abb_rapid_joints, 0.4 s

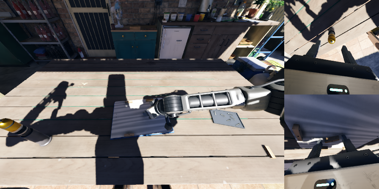R joints 75 35 -106 117 -142 56 -118, 417 -38 28, 43 32 -84, -60 80 0, 64. L joints 123 105 -98 120 -85 115 -27, 257 460 241, -1 0 -100, -69 -72 0, 68. Torso joints 368. Base. Head 1 47. Camera 120 1 480, 68 1 -73, 2 -100 0
T_ROB_R: MoveAbsJ [74.6,35.5,-105.7,117.0,-142.5,55.8,-118.0], vmax, fine, tool0;
T_ROB_R: g_MoveTo 64.3;
T_ROB_L: MoveAbsJ [123.4,105.0,-98.2,119.9,-85.2,115.2,-27.0], vmax, fine, tool0;
T_ROB_L: g_MoveTo 68.2;
Set_torso [367.5];
Set_base [0.0,0.0,0.0];
Set_head [0.9,47.0];

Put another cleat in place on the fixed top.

T_ROB_R: MoveAbsJ [80.8,30.0,-104.7,111.3,-123.3,61.0,-125.7], vmax, fine, tool0;
Set_head [0.9,46.9];
